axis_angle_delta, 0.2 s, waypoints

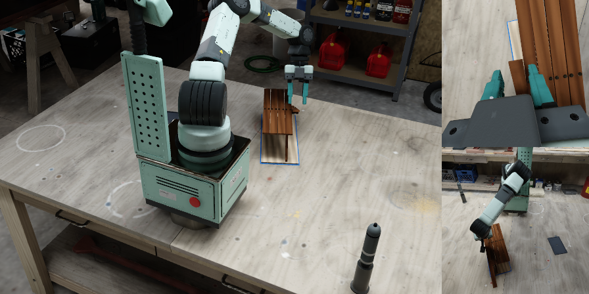R 475 -141 171, -43 -17 -89, -38 93 0, 40. Camera -927 -554 1003, 72 37 -58, 45 -89 -1

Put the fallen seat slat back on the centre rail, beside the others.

position: -0.1 0.0 -0.3; gripper: 3.4
